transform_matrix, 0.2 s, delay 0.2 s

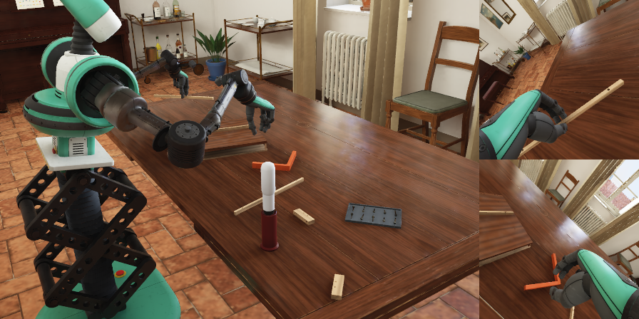R 540 -238 150, 1 1 -100, 98 18 1, 23, tips 15 28 124, 24 66 126, 6 65 125, -10 40 66, -21 39 60. L 596 531 78, -4 0 -100, -70 -72 2, 3, tips 16 -36 125, 24 -55 126, 6 -54 126, -10 -41 60, -21 -40 55. Base. Camera -226 -1484 706, 44 80 -41, 87 -50 -4
right matrix: -0.179 0.984 0.009 0.540 0.984 0.179 0.011 -0.238 0.009 0.011 -1.000 0.150; gripper: 0.023; thumb: 0.015 0.028 0.124; index: 0.024 0.066 0.126; middle: 0.006 0.065 0.125; ring: -0.010 0.040 0.066; little: -0.021 0.039 0.060
left matrix: 0.715 -0.698 -0.035 0.596 -0.698 -0.716 0.000 0.531 -0.025 0.025 -0.999 0.078; gripper: 0.003; thumb: 0.016 -0.036 0.125; index: 0.024 -0.055 0.126; middle: 0.006 -0.054 0.126; ring: -0.010 -0.041 0.060; little: -0.021 -0.040 0.055
base: 0.000 0.000 0.000

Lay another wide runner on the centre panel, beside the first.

right matrix: -0.179 0.984 0.009 0.540 0.984 0.179 0.011 -0.238 0.010 0.011 -1.000 0.150; middle: 0.006 0.066 0.126; ring: -0.010 0.040 0.065; little: -0.021 0.039 0.059
left matrix: 0.887 -0.460 -0.030 0.579 -0.460 -0.888 -0.003 0.562 -0.026 0.016 -1.000 0.082; gripper: 0.000; thumb: 0.016 -0.043 0.123; index: 0.024 -0.052 0.125; middle: 0.006 -0.051 0.125; little: -0.020 -0.039 0.055
